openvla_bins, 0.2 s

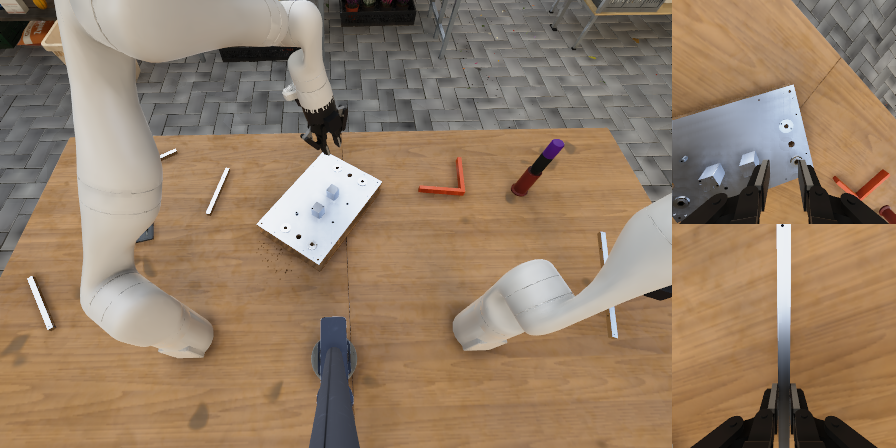R 634 143 746, -7 49 87, 95 29 -9, 11. L -14 -208 846, 21 47 86, 76 -63 17, 30. Camera 808, 0 -49 -87

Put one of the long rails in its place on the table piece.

109 119 127 128 123 130 0 122 126 110 135 155 138 89
